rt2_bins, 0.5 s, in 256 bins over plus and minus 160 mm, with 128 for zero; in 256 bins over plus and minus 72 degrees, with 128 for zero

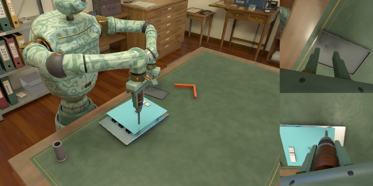R 616 -152 210, 1 0 -100, 0 -100 0, 38. L 466 232 48, 0 0 -100, 99 15 0, 30. Base. Camera 1011 -790 775, -43 70 -57, 86 52 -1

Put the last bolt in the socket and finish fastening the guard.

0 128 128 128 128 128 128 191 128 128 140 128 128 128 186 128 128 128
